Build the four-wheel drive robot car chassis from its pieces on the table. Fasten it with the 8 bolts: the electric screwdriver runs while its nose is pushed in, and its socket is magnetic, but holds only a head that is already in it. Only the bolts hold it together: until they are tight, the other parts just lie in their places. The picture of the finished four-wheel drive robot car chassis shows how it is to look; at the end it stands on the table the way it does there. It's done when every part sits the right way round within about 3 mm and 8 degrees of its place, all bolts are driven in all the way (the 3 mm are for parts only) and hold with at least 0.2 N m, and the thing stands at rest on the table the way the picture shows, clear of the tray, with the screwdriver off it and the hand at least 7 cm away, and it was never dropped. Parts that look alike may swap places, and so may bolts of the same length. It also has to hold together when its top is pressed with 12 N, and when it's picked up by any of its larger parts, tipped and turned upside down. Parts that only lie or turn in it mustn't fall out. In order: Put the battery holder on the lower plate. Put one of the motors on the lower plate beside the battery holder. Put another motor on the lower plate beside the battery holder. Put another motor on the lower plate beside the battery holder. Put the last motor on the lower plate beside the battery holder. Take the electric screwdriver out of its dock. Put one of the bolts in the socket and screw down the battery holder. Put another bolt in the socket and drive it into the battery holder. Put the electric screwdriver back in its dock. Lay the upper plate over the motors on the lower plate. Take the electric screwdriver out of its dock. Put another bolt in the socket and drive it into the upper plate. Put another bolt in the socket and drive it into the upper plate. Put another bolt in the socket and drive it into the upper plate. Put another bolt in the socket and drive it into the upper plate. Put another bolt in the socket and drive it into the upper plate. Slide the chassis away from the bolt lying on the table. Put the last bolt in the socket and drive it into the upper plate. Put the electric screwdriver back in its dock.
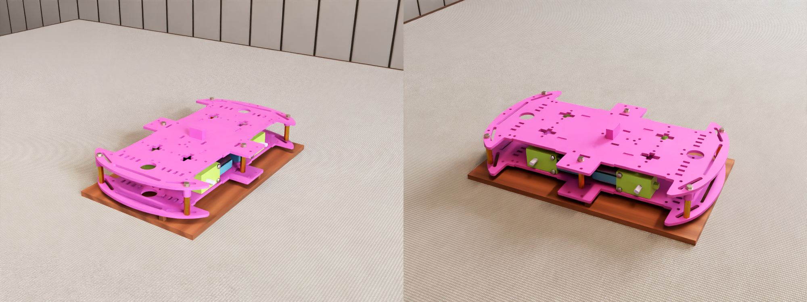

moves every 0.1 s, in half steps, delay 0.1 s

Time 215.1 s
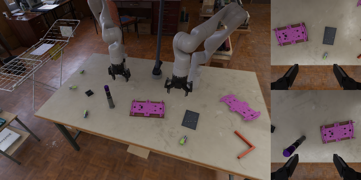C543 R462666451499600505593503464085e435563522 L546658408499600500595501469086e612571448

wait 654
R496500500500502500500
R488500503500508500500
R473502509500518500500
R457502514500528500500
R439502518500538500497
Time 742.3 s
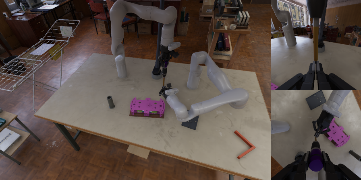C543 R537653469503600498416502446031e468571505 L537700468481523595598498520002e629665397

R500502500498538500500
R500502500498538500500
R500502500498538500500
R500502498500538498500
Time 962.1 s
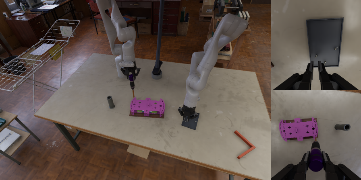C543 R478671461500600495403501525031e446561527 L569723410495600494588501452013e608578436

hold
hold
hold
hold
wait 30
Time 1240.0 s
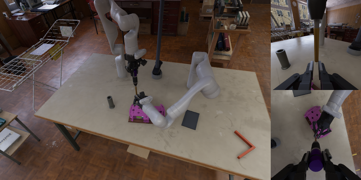C543 R486651448505600498436502423031e445564517 L485698446457523587589499545013e584641399

R500488500 L514494473
R506492499 L521492468500500500505
R518500496 L537490466
R539506492 L557490467500500500515
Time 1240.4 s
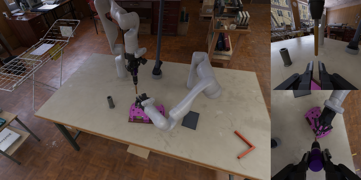C543 R486649448505600498436502424031e445564517 L489696441457523587589498545019e585641398

R561512488 L584490470
R581516487 L600492475500500500510
R597522481 L608490470
R607524480 L607490466500502500505
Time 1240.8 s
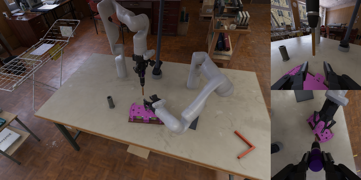C543 R500652445505600498436502424031e450567510 L507694435456523587589499545040e598638397

R609524480 L607492464
R607526480 L605492464
R603530481500500500500 L607490462500500500503
R583538482 L599490465
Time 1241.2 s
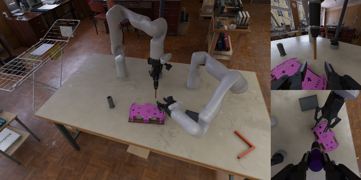C543 R523658441505600499436502424031e464574498 L529692427456523587589499545050e615635398

R551548487e531530469 L589492468
R523550492 L568492476
R508544497 L549494482
R500526500 L525496492
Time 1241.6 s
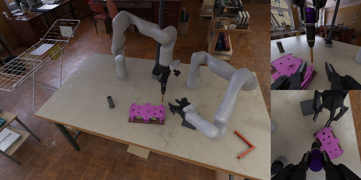C543 R533668439504600499436502423031e473582491 L547690421456523587589499546050e627634400

L510500497
hold
R500496500
L500500500
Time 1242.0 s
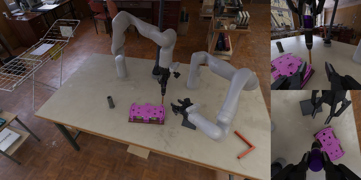C543 R532670439505600499436502423031e472582490 L549690420456523587589499545050e629634401

hold
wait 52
R502500498
R503506494
R503510494
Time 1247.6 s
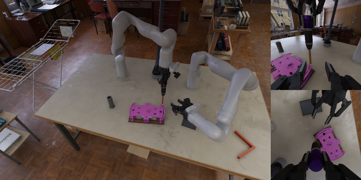C543 R533670439505600498436502424031e472582490 L549690420457523587589499545050e628634401

R502510496
R500504500
R500504500
hold
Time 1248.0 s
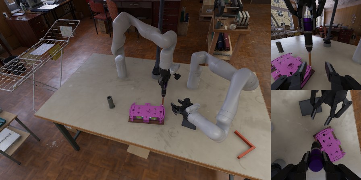C543 R533672438505600499436502423031e473583489 L549690420457523587589499545050e628634401

hold
hold
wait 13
R500502500
R500506500
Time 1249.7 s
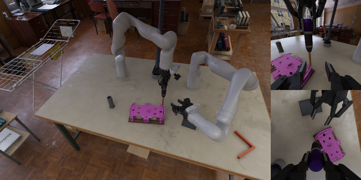C543 R533673438505600499436502424031e473583489 L549690420457523587589499545050e628634401

R500508500
R500510500
R500514500
R500516500
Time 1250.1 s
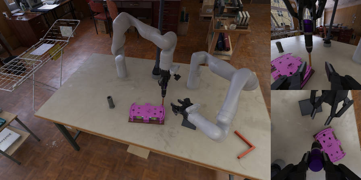C543 R533674438505600499436502424031e473583489 L549690420457523587589499545050e628634401

hold
hold
R500512500
hold
